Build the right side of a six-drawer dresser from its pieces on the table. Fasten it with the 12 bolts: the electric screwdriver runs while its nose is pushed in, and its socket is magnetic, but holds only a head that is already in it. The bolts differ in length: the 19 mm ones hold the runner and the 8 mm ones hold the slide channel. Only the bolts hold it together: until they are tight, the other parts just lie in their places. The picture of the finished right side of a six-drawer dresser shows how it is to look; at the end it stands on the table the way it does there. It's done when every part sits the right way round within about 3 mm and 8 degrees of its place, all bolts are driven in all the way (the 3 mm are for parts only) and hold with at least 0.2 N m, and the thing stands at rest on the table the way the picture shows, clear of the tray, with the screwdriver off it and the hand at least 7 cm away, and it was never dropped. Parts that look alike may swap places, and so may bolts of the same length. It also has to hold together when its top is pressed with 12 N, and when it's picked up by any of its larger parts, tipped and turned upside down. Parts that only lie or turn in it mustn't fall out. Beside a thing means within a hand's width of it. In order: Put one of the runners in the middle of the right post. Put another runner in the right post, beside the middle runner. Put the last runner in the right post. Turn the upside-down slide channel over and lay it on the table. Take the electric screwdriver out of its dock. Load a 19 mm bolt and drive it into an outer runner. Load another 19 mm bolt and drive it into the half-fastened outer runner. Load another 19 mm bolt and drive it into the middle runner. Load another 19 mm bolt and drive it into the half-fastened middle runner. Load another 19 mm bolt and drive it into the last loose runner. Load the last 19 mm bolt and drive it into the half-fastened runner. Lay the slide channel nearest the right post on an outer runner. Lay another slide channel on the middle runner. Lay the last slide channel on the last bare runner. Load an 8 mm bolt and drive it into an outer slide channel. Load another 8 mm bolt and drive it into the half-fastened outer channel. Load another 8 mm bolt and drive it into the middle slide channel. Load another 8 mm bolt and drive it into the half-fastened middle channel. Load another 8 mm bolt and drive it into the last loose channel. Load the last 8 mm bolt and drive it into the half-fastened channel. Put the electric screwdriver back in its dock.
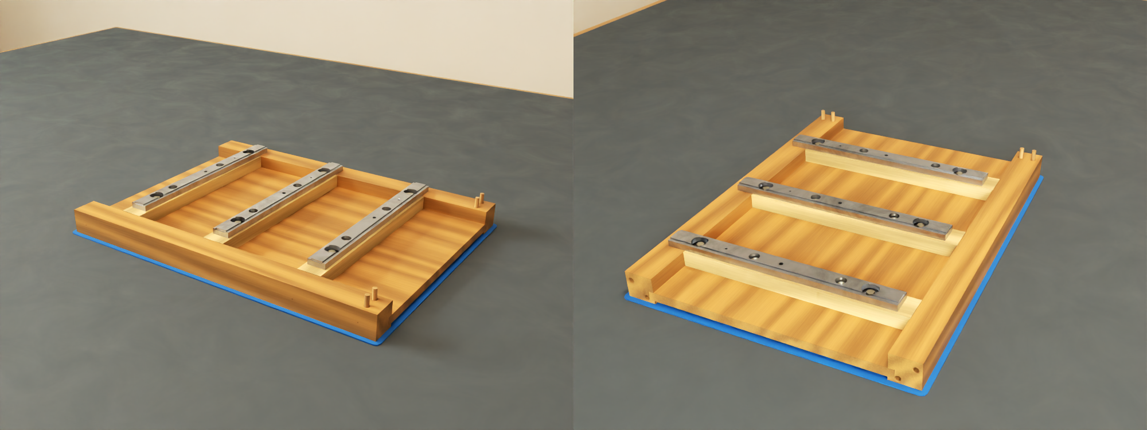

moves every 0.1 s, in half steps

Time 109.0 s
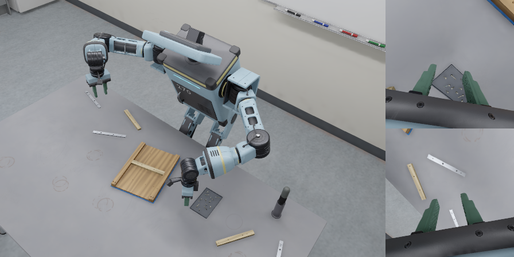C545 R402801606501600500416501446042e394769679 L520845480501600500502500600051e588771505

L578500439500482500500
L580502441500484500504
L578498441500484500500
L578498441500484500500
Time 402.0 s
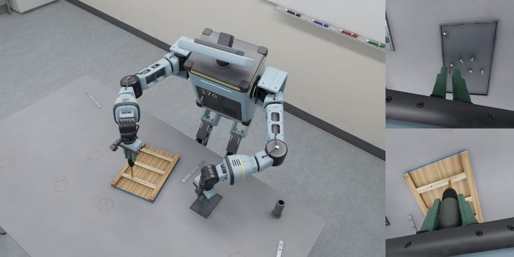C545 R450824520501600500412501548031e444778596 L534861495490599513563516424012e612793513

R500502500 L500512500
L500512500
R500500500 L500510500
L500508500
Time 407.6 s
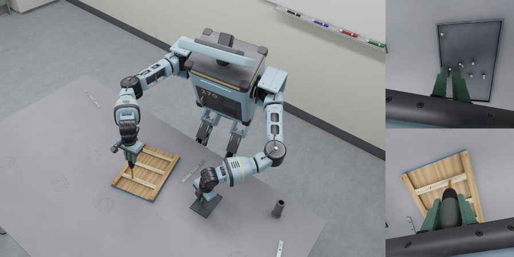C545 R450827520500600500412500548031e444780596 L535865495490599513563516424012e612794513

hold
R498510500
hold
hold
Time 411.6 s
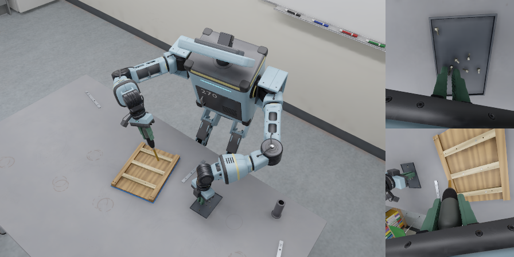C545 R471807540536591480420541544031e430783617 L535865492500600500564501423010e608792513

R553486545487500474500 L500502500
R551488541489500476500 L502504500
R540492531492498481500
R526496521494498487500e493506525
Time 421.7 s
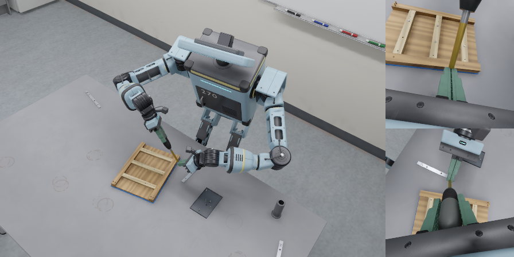C545 R488813543551582473495472404031e430795623 L507844533434566536548500588001e620807518

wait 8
L500500500500500500514
L500502502500500500512
hold
L500500500
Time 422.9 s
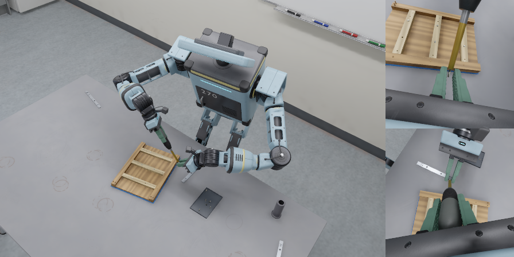C545 R489813543551582473495471404031e430795623 L507844533434566536548500588013e620807518

hold
R498496502
R496492503 L502502500
R492486503502502498500 L506506499500500500504
R488480503504506499500 L511510495498500498505
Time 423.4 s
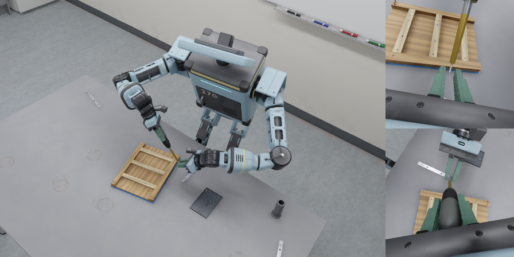C545 R487811544551582473493473404031e430795624 L508845533434566536548500588018e621807518

R482482496512516499500 L524508489497498492500
R477488487522530501500 L542502483496496485508
R477494475532546500500 L564496474495492477500
R476500465538560501500 L581490466494490467508e538450487
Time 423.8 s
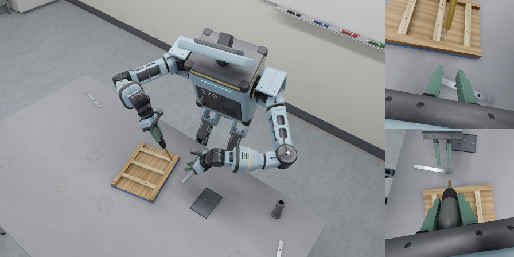C545 R482809540544587477467492406031e430790620 L519845528443576531544496590032e626803517

R475504461540568503500 L589488463491488463500
R473506460540570505500 L593486461489488462509
R475508461536572504500 L595486461489488462500
R477508461534574506500 L598484460489486462508
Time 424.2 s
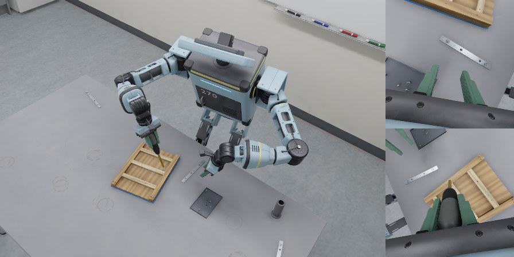C545 R477811531530594484423514438031e435785609 L539842520464591519533493594049e635792515

R475508461531574508500 L597484462487484462500
R475508461527574509500 L597484462487484462507e530458500
R477510461525574511500 L593484461486486464500
R477512459523576513500 L587484462486488468500
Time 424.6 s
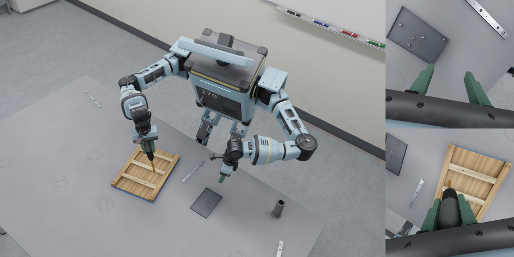C545 R472813523517598492402516486031e442780599 L558838512485599508522496598058e643784516

R477512459518574516500 L570486470487490474500
R479512461514572516500 L547492482492492481500
R484510470510560513500 L526494489495496489500
R488508480507540509500 L511498495499498496505
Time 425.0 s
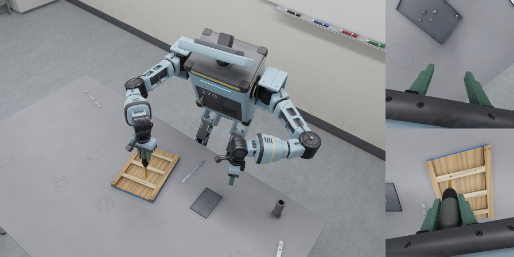C545 R467816514502600499409502542031e451776590 L569836507499600500515500599058e646781517

R493504489503522506500
R497500496
hold
hold
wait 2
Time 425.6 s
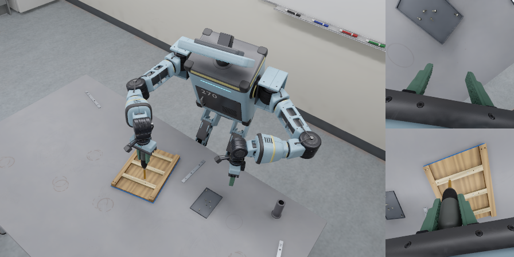C545 R466817513500600500412500548031e453776588 L570836507500600500515500599063e646781517

L500500500500500500503
hold
L500500500500500500494
hold
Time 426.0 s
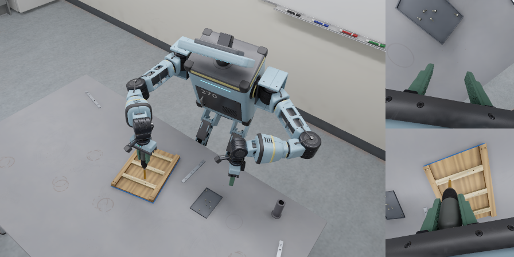C545 R466817513500600500412500548031e453776588 L569836507500600500515500599060e646781517

hold
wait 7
R500506500
R502516502
R502518502
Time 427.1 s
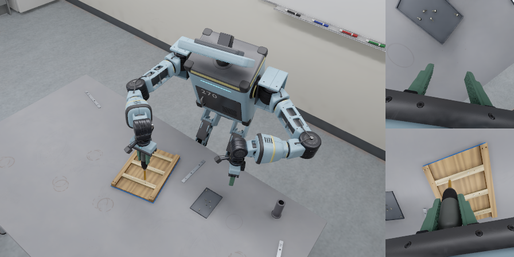C545 R466819513500600500412500548031e453777588 L569836507500600500515500599060e646781517

R500512500
R500506500
R502502500
R502500500
R500500500
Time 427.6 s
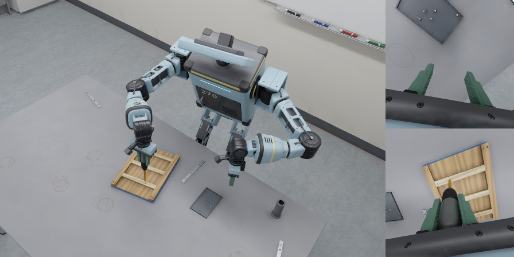C545 R467821513500600500412500548031e453778588 L569836507500600500515500599060e646781517

R500500500
R500500500
R500500500
R500502500
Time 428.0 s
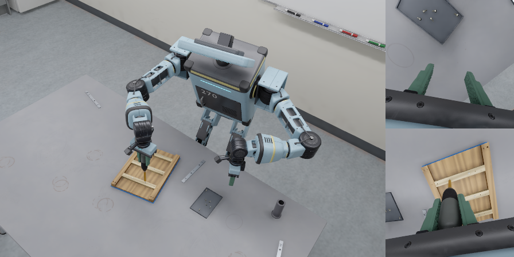C545 R466821513500600500412500548031e453778588 L569836507500600500515500599060e646781517

R500502500
R502504500
hold
hold
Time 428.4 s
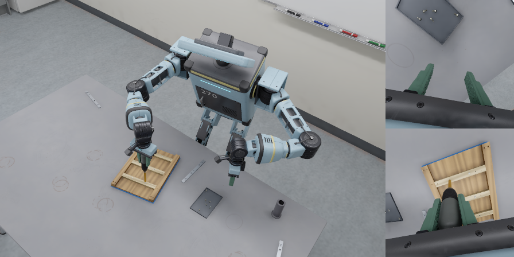C545 R467822513500600500412500548031e453779588 L569836507500600500515500599060e646781517

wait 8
R500500500
R500504500
R500508500
R500506500
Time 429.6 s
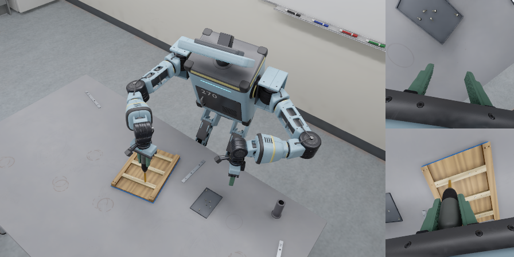C545 R467823513500600500412500548031e453779588 L569836507500600500515500599060e646781517

R500502500
R500500502
R500500502
R498500500
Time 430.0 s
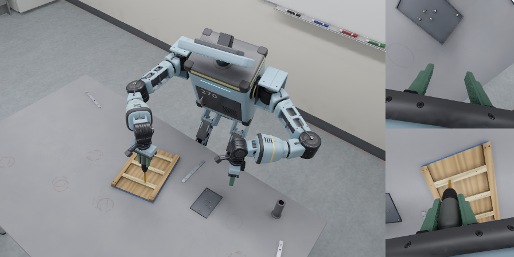C545 R467824513500600500412500548031e452780589 L569836507500600500515500599060e646781517

R500500500
R502500500
R500502500
R500504500
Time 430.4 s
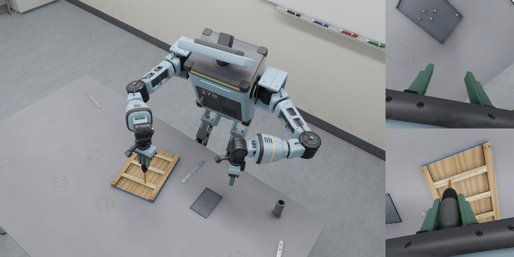C545 R467824513500600500412500548031e453780588 L569836507500600500515500599060e646781517

R500510500
R500512500
hold
hold
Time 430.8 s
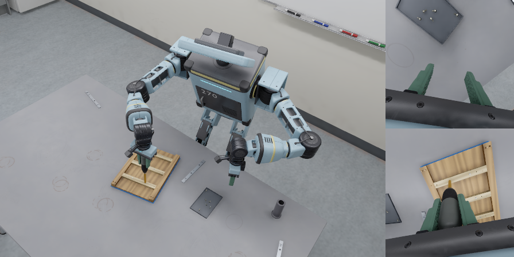C545 R467825513500600500412500548031e453780588 L570836507500600500515500599060e646781517

hold
R500510500
hold
hold
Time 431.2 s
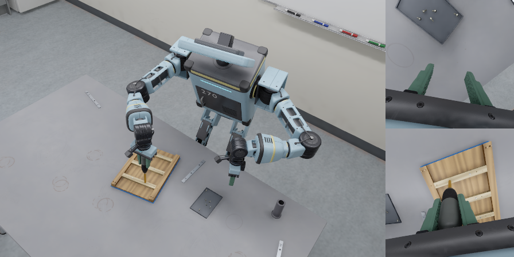C545 R467825513500600500412500548031e453780588 L570836507500600500515500599060e646781517

hold
hold
hold
hold
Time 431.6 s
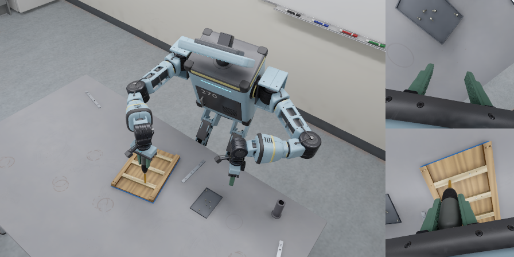C545 R467825513500600500412500548031e453780588 L570836507500600500515500599060e646781517

R498510500
hold
hold
R500508500
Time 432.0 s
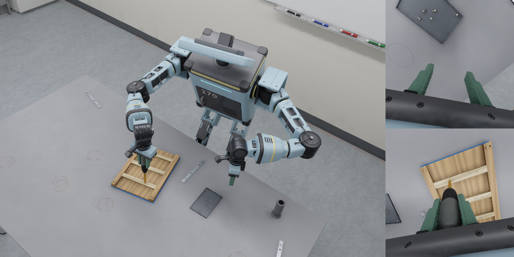C545 R466825513500600500412500547031e453780588 L570836507500600500515500599060e646781517

hold
R500510500
hold
hold
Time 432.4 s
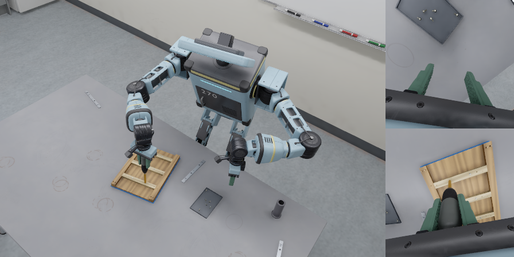C545 R467826513500600500412500548031e453780588 L570836507500600500515500599060e646781517

hold
hold
hold
R500510500
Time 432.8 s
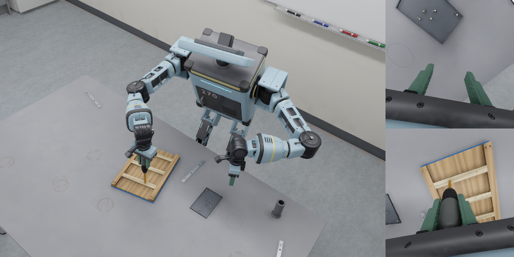C545 R467826513500600500412500548031e453780588 L570836507500600500515500599060e646781517

hold
hold
hold
hold
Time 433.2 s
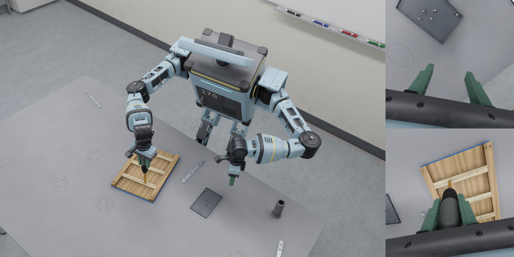C545 R467826513500600500412500548031e453781588 L570836507500600500515500599060e646781517

R500510500
hold
hold
hold
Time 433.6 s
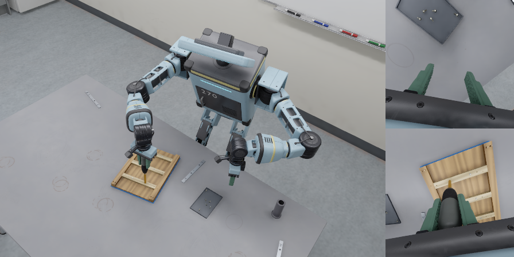C545 R467826513500600500412500548031e453781589 L570836507500600500515500599060e646781517

hold
R500510500
hold
hold
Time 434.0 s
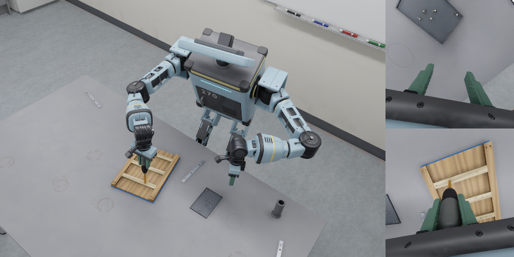C545 R467826513500600500412500548031e453781589 L570836507500600500515500599060e646781517

R500510500
hold
hold
R500510500
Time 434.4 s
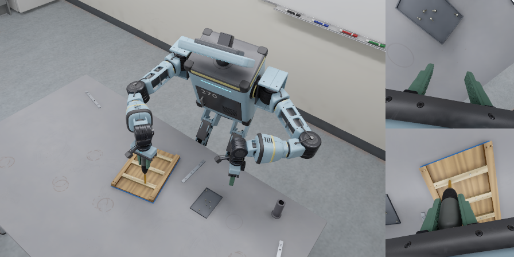C545 R467826513500600500412500548031e453781589 L570836507500600500515500599060e646781517

hold
hold
hold
R500510500
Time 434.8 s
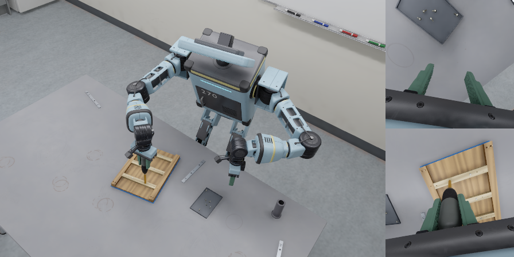C545 R467827513500600500412500548031e453781589 L570836507500600500515500599060e646781517

hold
hold
R500510500
hold
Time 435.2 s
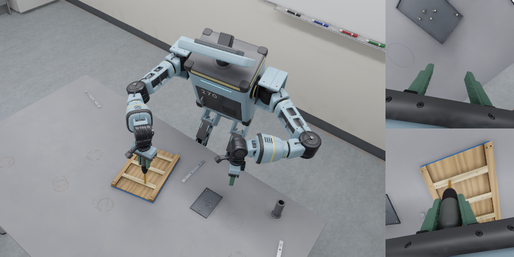C545 R467827513500600500412500547031e453781589 L570836507500600500515500599060e646781517

hold
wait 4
R500508500
R500502500
R500500500
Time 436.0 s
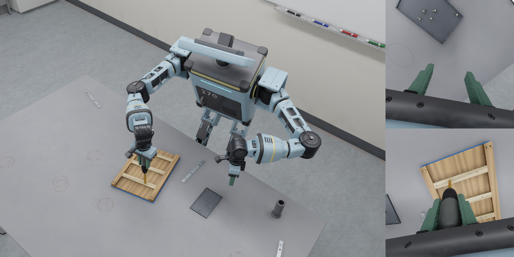C545 R467826513500600500412500547031e453781589 L570836507500600500515500599060e646781517

hold
R500504500
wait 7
R500504500
R500500500
R500492500
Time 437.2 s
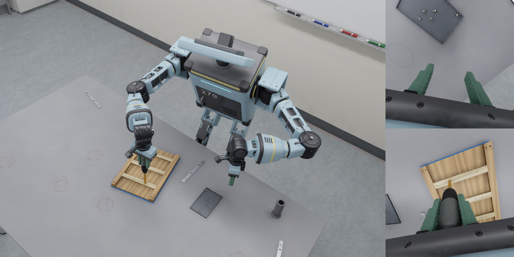C545 R467826513500600500412500548031e453781589 L569836507500600500515500599060e646781517

R500478500
R500460500
R500446500
R500442500
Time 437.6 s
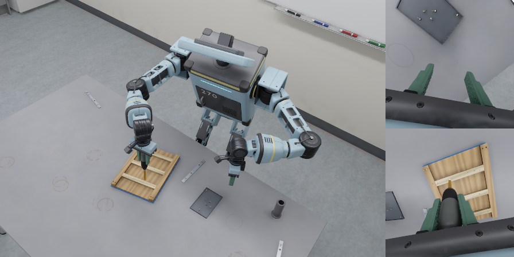C545 R466819513500600500412500548031e453777588 L569836507500600500515500599060e646781517

R500450498
R500464500
R500480500
R500492500
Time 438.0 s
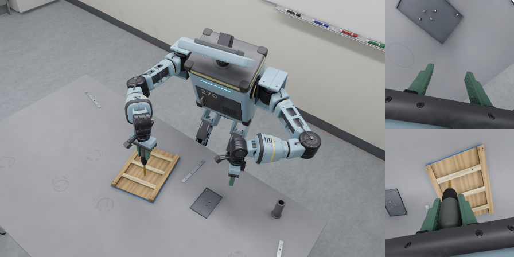C545 R466811513500600500412500548031e453772587 L569836507500600500515500599060e646781517

hold
hold
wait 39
R497496510 L491502505500496500500
R491494523 L480504512500488500500
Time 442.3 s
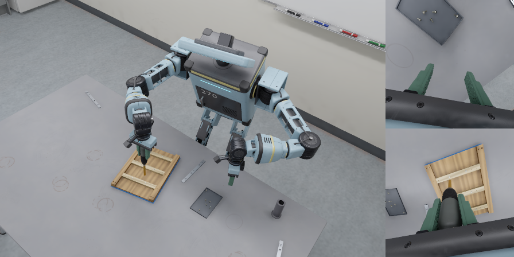C545 R466810514500600500412500547031e453773588 L568837508500600500512500599060e646781516

R483492542e459494535 L463506524500476500500
R476488562e441482555 L443508533500464500500
R470484577e433474568 L431512540498456500500e432512482
R467484587 L424514543498450500500
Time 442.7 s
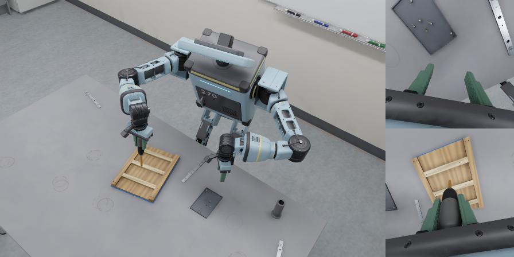C545 R460808529500600500412500548031e441770599 L555839516500600500484500599060e635784513

R467478589 L420512545500448500500
R467484589e450482580 L420516547502448500500
R467482587 L420512545500448500500
R469480587e462482582 L422512545500448500500
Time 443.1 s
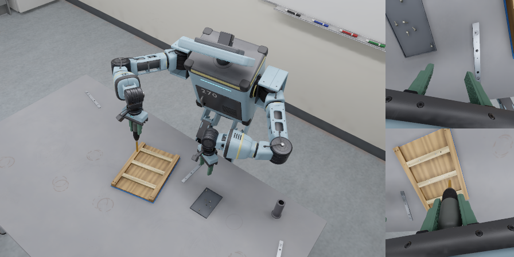C545 R453804548500600500412500547031e429767617 L537842526501600501446500584060e615787512

R469484589 L426514545500450500500
R467478589 L430508542498454502500
R467482589 L446508532500464502500
R467482587 L463506522500476500500
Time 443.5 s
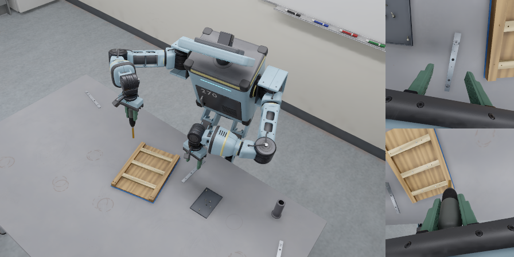C545 R446801568500600500412500548031e423766636 L524844534500600500423500564060e599791514

R470482583 L482502512500488500500
R470482577
R477486560 L500500500
R485490540
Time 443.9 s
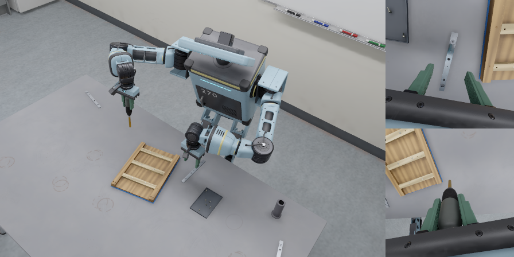C545 R440798583500600500412500547031e421766653 L522844535500600500421500561060e597792515

R493494521 L500500498500500500500
hold
hold
L500500500
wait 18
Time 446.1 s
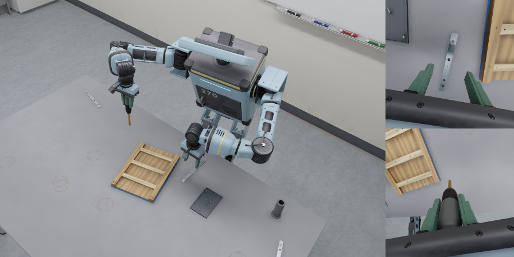C545 R440797584500600500412500547031e421766655 L522844535500600500421500561060e597792515

L502502500500500500494
L505516507
L512534516500500500491
L518558520
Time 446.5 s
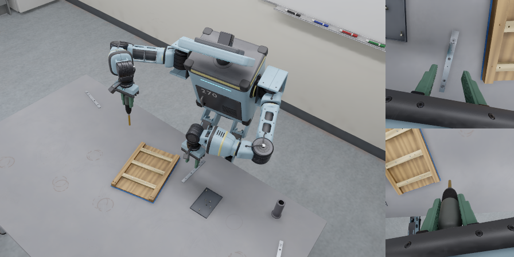C545 R440797584500600500412500547031e421766655 L523848536500600500421500561045e598794515

R500498500 L519576523500498500500
L516574518
L507558509
L501536504
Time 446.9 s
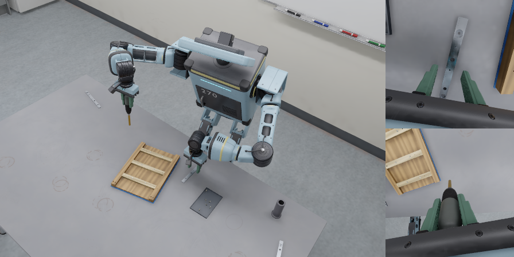C545 R440797584500600500412500547031e421766655 L527863540501600500420500561045e600802518

L500518502
L500508500
L500504500
L500502500
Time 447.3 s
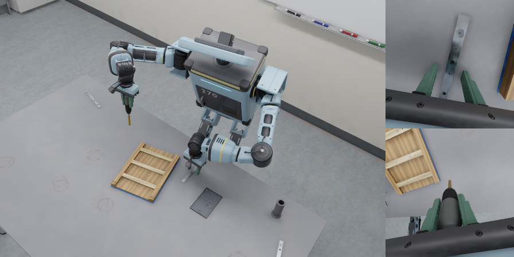C545 R440797584500600500412500547031e421766655 L527866540500600500421500561045e600803518

hold
hold
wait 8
L500500500500500500460
L500500500500500500460
